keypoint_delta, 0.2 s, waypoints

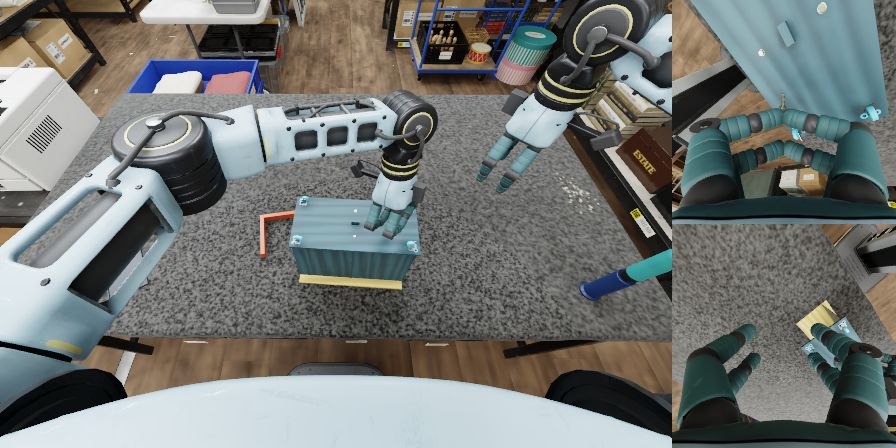R 293 350 330, 0 100 0, -71 0 -70, 56, tips 19 -36 131, 19 36 131, -19 36 131, -19 -36 131. L 108 463 275, 3 97 -26, 58 19 79, 0, tips 19 5 109, 19 -7 110, -19 -5 109, -19 6 109. Base. Head 0 58. Camera 1452, 0 85 53, 100 0 0

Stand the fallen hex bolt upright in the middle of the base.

R500500500503500502497500496t500500500i500500500m500500500r500500500 L433510519589480527603485520t500496498i500507495m500505497r500495497 B500500500
